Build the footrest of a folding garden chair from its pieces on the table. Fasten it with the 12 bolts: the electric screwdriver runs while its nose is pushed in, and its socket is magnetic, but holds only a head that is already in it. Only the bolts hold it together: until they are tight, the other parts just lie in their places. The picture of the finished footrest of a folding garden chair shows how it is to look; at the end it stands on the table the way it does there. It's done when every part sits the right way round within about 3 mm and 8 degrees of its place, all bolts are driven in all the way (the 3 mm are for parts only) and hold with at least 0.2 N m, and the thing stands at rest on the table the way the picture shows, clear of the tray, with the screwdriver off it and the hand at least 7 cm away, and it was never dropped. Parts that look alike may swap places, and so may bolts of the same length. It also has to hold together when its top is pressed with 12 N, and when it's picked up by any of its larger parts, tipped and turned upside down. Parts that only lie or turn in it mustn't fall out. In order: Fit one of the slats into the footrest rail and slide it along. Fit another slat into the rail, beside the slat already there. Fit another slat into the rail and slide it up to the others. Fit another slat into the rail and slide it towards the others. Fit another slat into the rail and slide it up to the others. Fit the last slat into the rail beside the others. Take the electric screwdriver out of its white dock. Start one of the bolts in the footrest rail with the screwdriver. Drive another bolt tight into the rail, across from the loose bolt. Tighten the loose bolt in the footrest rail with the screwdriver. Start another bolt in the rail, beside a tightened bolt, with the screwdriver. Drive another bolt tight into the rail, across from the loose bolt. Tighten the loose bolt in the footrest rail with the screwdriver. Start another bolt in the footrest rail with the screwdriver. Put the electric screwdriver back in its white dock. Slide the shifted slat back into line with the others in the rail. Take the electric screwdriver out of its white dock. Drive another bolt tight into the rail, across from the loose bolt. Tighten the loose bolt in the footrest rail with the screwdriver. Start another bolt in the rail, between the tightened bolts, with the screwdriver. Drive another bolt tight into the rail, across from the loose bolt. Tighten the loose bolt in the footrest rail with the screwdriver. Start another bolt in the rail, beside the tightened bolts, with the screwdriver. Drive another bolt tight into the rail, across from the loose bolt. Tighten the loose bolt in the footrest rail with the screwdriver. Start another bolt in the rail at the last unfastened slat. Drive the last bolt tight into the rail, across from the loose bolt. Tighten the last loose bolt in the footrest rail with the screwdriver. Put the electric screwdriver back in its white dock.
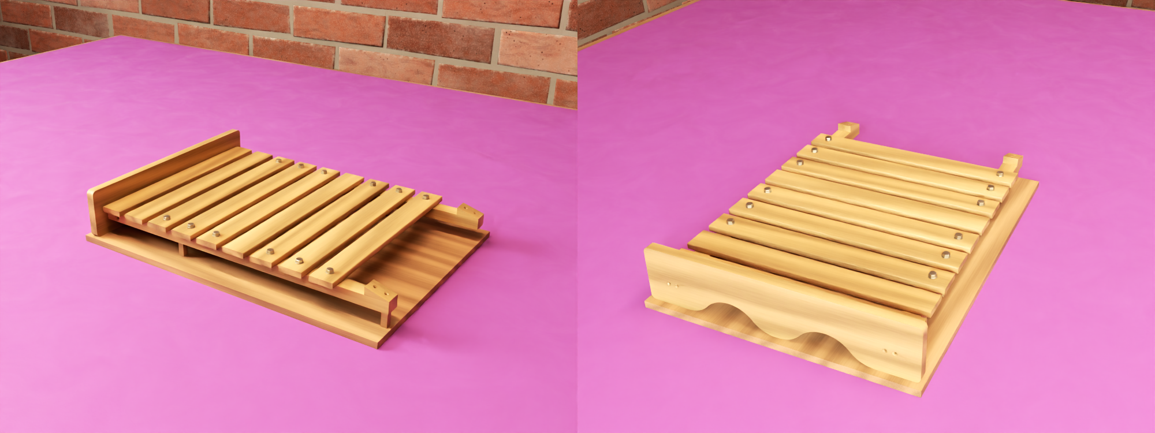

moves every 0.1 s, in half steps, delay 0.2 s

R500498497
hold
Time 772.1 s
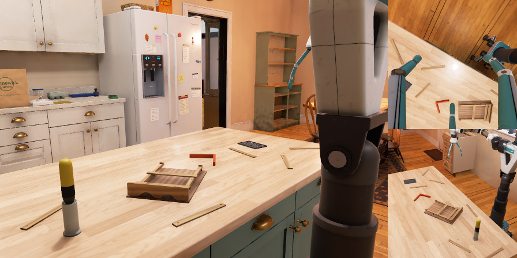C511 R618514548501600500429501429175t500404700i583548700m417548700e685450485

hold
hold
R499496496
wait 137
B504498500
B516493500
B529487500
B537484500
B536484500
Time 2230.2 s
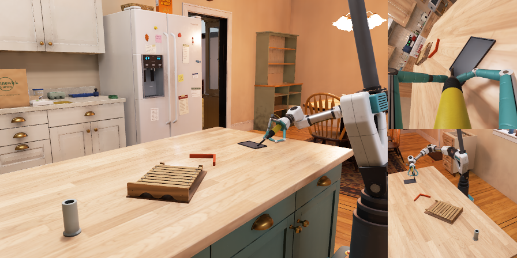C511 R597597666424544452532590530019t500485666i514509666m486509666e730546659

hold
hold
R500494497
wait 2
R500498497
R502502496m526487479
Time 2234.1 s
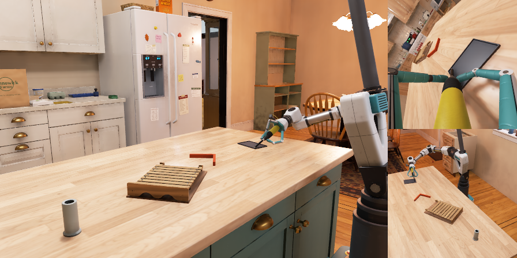C511 R594598665424543451530589533019t500484666i514509666m486509665e728547659

R507498502487510488500
R507498502488508489500
R503496500
R497496497
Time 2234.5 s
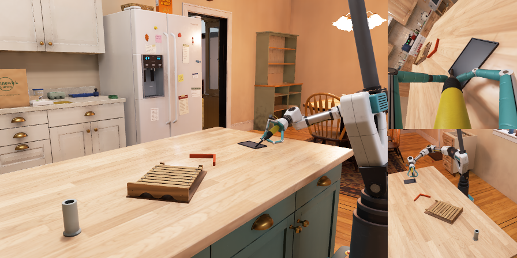C511 R595598666424544452534590528019t500484666i514508666m486509665e729546659

R495496494
Rm526486479
R496496493
hold
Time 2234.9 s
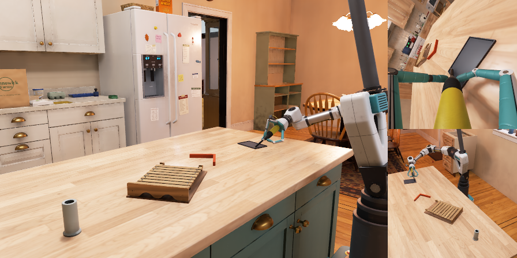C511 R595598666424544452536590525019t500484666i514509666m486509665e729546659

R498494494
R499492496i473486479
R499492496
R499490496
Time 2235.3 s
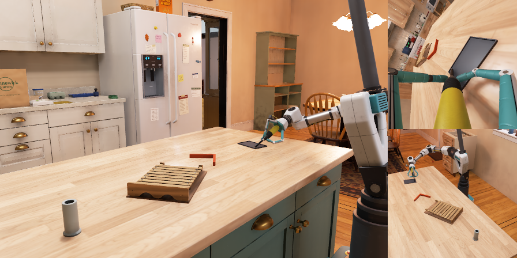C511 R594598665424544452536590526019t500484666i514509666m486509665e728546659

R502490499
R506490500t500518488
R508490503
R510488502500500500500
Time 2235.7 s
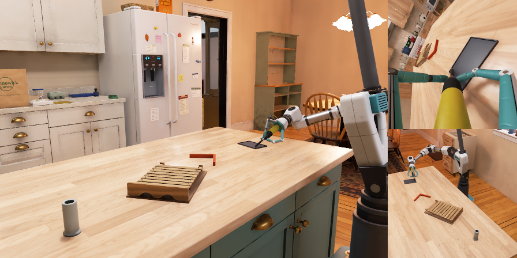C511 R594597665424544452536590526019t500484666i514508666m486509666e729546659

R510486496
R511484491
R511486488
R508488491
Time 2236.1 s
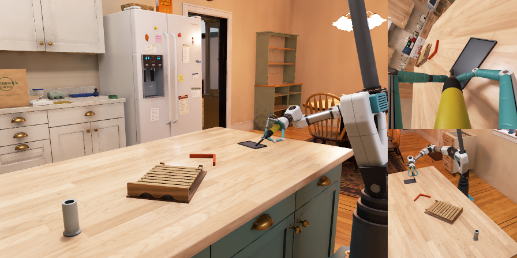C511 R596596665424544452536590525019t500484666i514508666m486509666e730545659

R505492493i473487479
hold
hold
hold
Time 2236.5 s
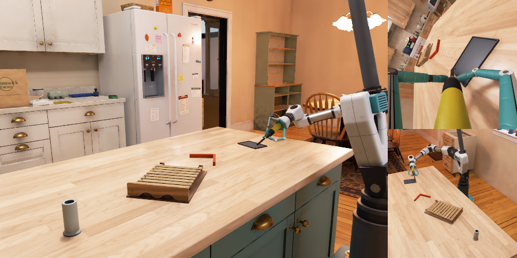C511 R597595664424544452536590525019t500484666i514509666m486509666e731545658

hold
hold
hold
hold
hold
Rm525485479
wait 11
R500496497504500499500
R502498496510498502500
R502498493521496506500
R503498492529494509500
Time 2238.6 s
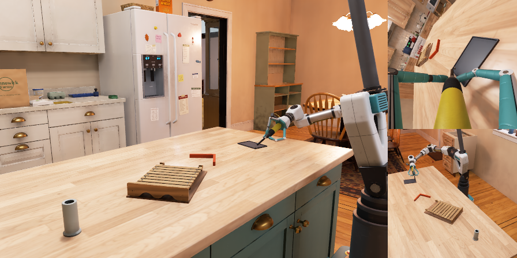C511 R597595664424544452535590527019t500484666i514509666m486509665e732545658

R504498489537494513500
R505498490540494513500
R504498489542492514500
R505498490540492513500i474486480
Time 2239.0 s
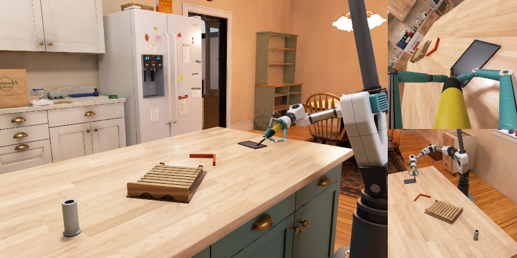C511 R597596664422547458528585544019t500484666i514509666m486509666e735544657

R506500492536494511500
R505498493529496509500
R503496495519496507500
Ri474487480
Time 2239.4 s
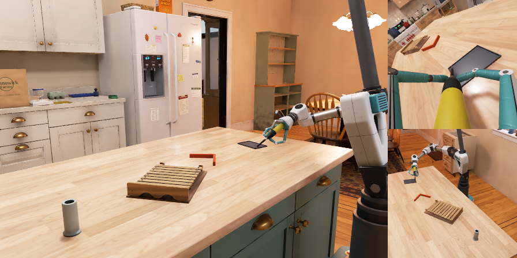C511 R598596663420550466520575562019t500484666i514508666m486509666e739544655

hold
hold
R499496496502500499500m525485479
hold
R500496497
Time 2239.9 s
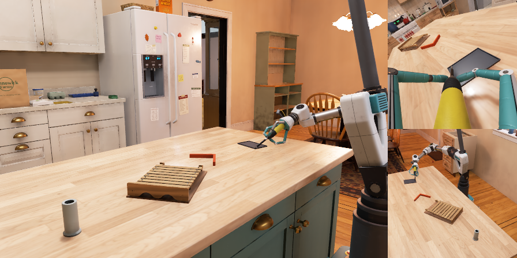C511 R598596663420549467518573566019t500484666i514509666m486509666e739544655

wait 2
R500500497
R500502497
R500506497m525484478
R500504497
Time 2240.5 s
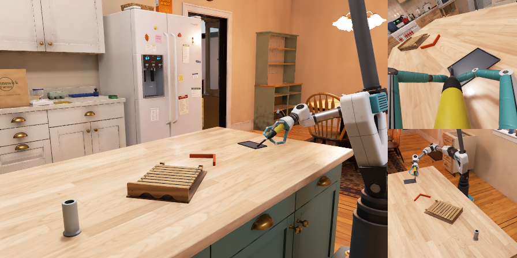C511 R598597663420550467518573566019t500484666i514509666m486509666e739544655

R500504497t500519487
R500494497
R500494497
hold
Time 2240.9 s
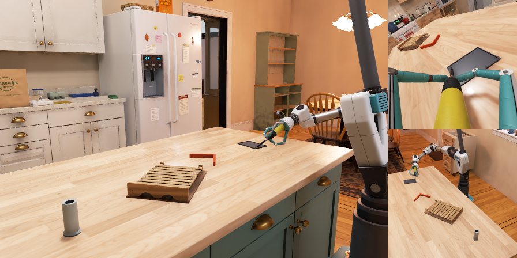C511 R598597663419549467518573566019t500484666i514508666m486508665e739544655

hold
hold
hold
hold
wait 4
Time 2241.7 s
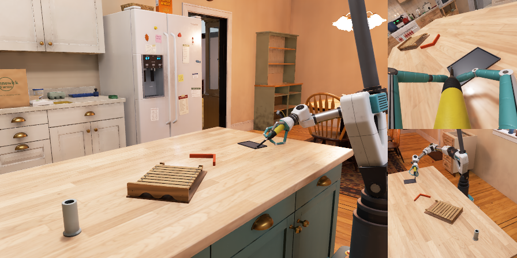C511 R598597663420549467518573566019t500484666i513508666m486509665e739544655

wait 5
R497496497
R495496497
R492496497i475486480
R490496495
R489498494
R491498492
R491496492
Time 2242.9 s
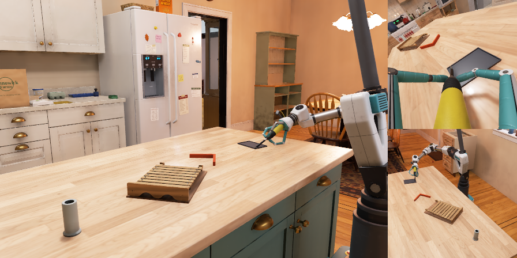C511 R597597663420549467518573566019t500484666i514508666m486509665e738544655

R493496492
R495496494
R496496495
R496496495
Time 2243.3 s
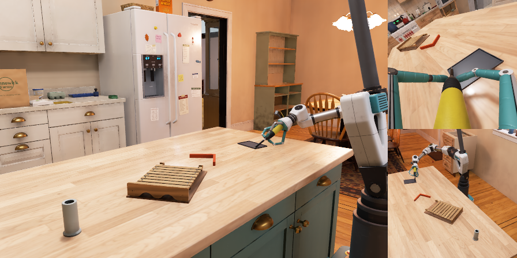C511 R595597662420549467518573566019t500484666i514508666m486508665e737545656

R497496497497502497500
R500496497489508494500
R504496499485512492500
R504496499486510493500
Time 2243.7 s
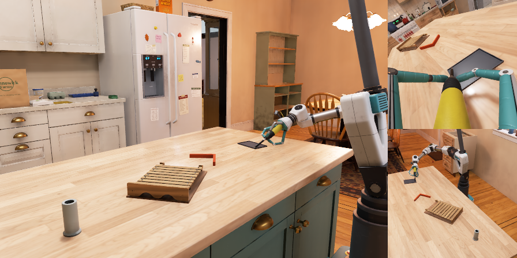C511 R595597662420550467519574565019t500484666i514508666m486509665e737545656

R502496499
R497498497
R495498497i475487481
R495498494
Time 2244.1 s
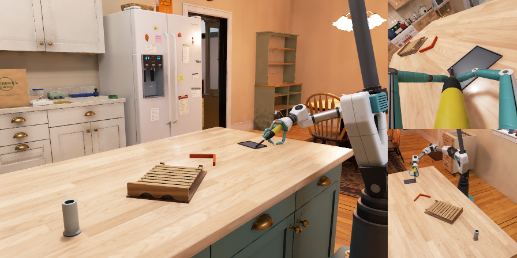C511 R595597662420550467524578558019t500484666i514508666m486508665e737545656

R495496494
hold
R493494495
R493492495
Rm525484478
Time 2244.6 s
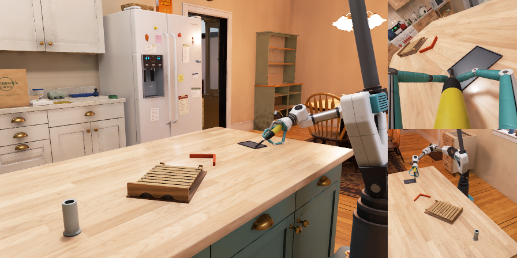C511 R595597662419550467524578558019t500484666i514508666m486509665e737545656

R496492495
R497492497
R502490499
R504488499
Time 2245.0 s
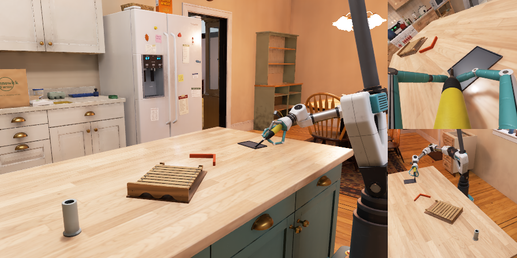C511 R595597662420550467524577558019t500484666i514508666m486509665e737544656

R507486496
R512486492
R512486490
R511488488
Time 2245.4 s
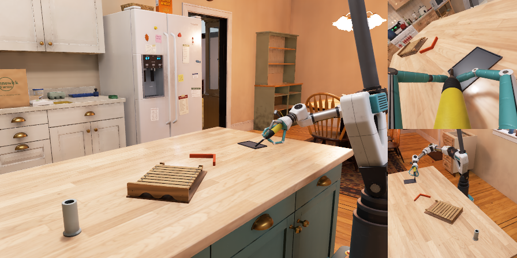C511 R595596662420550467524577558019t500484666i514508666m486509665e738544655

hold
R502494493
Ri475486481
hold
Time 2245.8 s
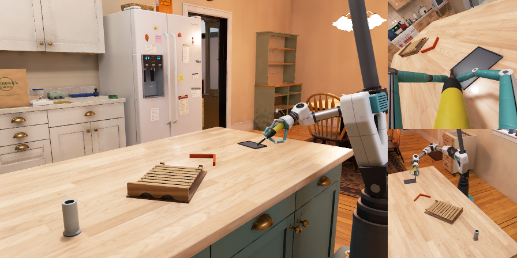C511 R597594661420550467524578558019t500484666i514508666m486509665e739543655

hold
hold
Rm525483478
hold
hold
hold
hold
Rt500520486
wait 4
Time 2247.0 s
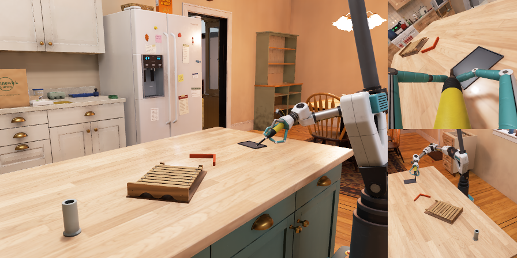C511 R597594661420550467524578558019t500484666i513508666m486508665e739543655

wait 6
R500498500507496502500i476486481
R495500504514490504500
R494504505518488506500
R492504507518488506500
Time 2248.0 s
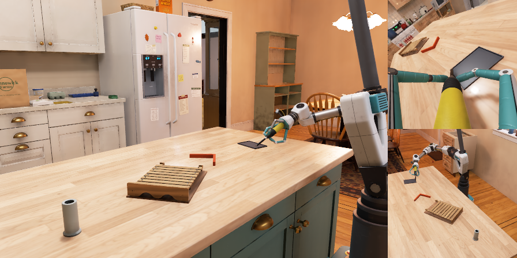C511 R597595661420550467522576561019t500484666i514508666m486508665e739544655

R495506504514492504500
R498506501
hold
R499500496
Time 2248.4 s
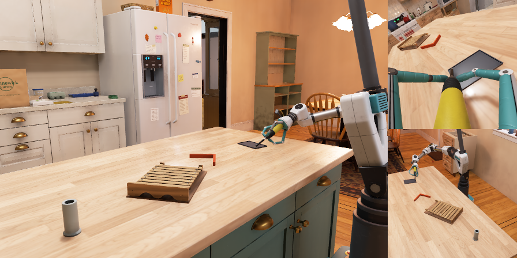C511 R596596662420550467516571568019t500484666i514508666m486508665e738545656

R496498495
R495496494
R493496495
R495496494
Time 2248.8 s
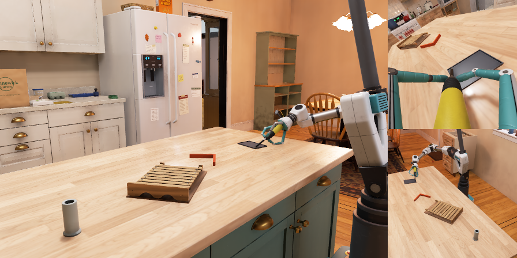C511 R595597662420550467516571568019t500484666i514508666m486508665e737545656

R495496494
R495494494
R495492494
hold
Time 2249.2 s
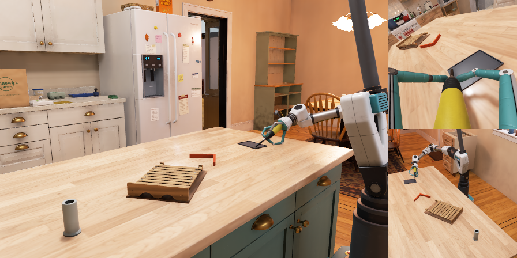C511 R595597662420550467516571568019t500484666i514508666m486508665e737545656

R498492494
R499492496
R502492496500500500500
R506490498
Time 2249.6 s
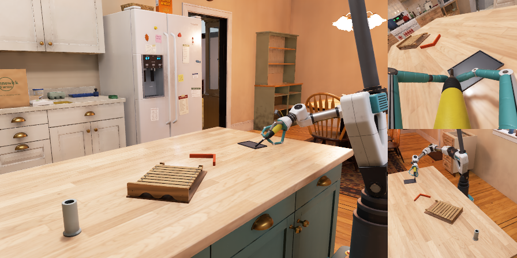C511 R595596662420550467516571568019t500484666i514508666m486509665e737545656

R509488498
R510486496
R511486491
R511486488
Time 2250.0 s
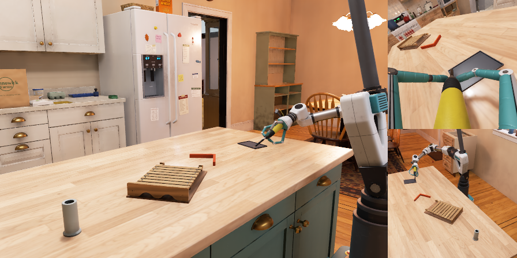C511 R595595662420550467516571568019t500484666i514508666m486508665e738545655

R509488489
hold
hold
hold
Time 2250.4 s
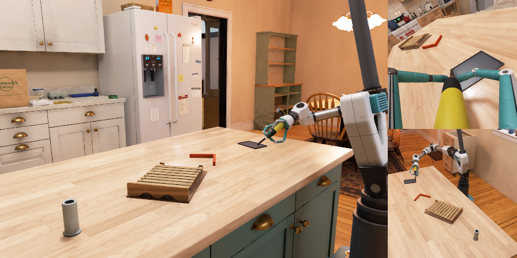C511 R597594661420550467516571568019t500484666i514508666m486508665e740544655

hold
hold
hold
hold
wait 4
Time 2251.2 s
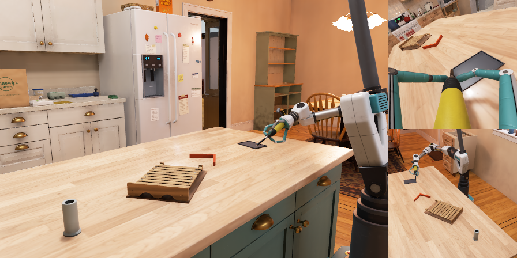C511 R597594661420549467516571568019t500484666i514508666m486508665e740544655

hold
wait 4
Rm525482478
hold
hold
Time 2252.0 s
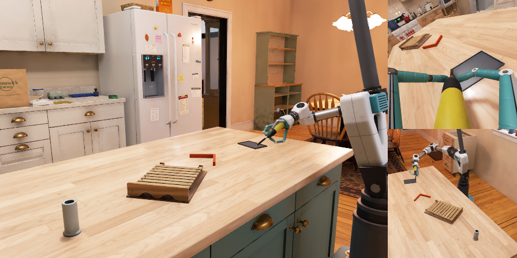C511 R597594661420549467516571568019t500484666i514508666m486508665e740544655

hold
hold
hold
hold
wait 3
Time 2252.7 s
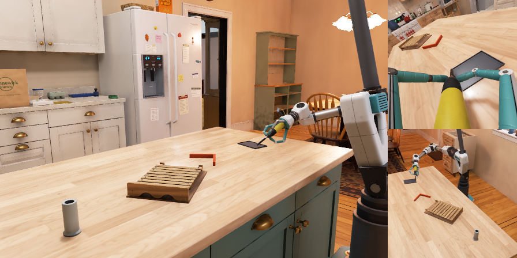C511 R597594661420549467516571568019t500484666i514508666m486508665e740544655

hold
hold
hold
hold
hold
hold
Ri476487482
hold
hold
Ri476486482
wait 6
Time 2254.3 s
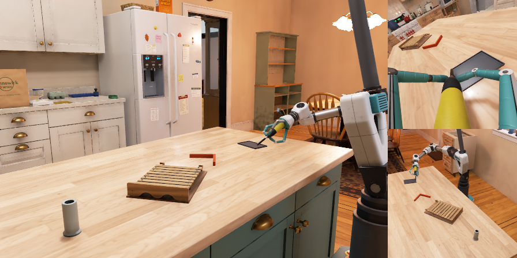C511 R597594661420549467516571568019t500484666i513508666m486508665e740544655

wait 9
R500494497
R500478497
R500460497
R500440497i477486482
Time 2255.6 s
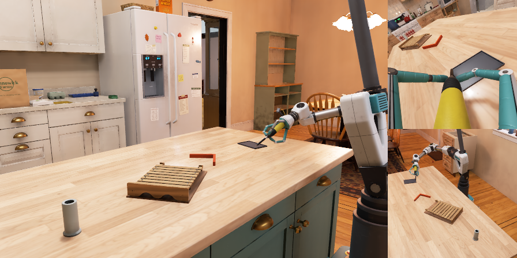C511 R597593661420549467516572568019t500484666i513508666m486508665e740544655

R500430497
R500436497
R500450497
R502468499
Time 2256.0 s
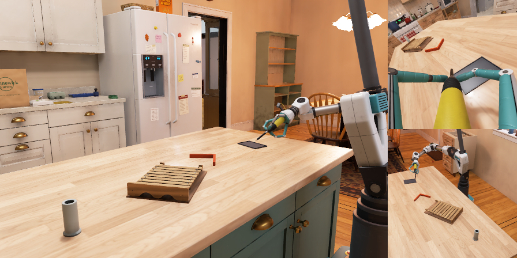C511 R597583660420550467516571568019t500484666i514508666m486508665e740541654

hold
hold
hold
hold
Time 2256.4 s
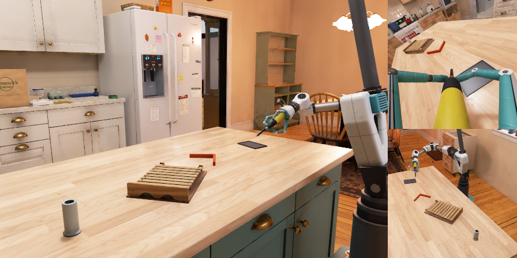C511 R597580661420549467516571568019t500484666i514508666m486508665e740541654

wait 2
B500503500
B500510500
B499520500
B499529500
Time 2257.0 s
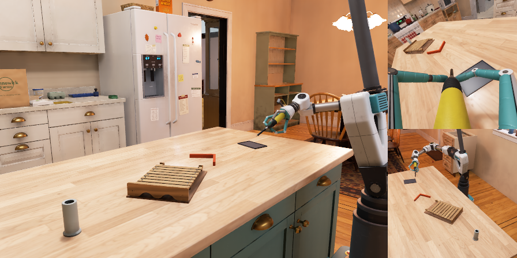C511 R597580660419549467516572568019t500484666i514508666m486508665e739541653

B499538500
B499545500
B499551499
B499555499
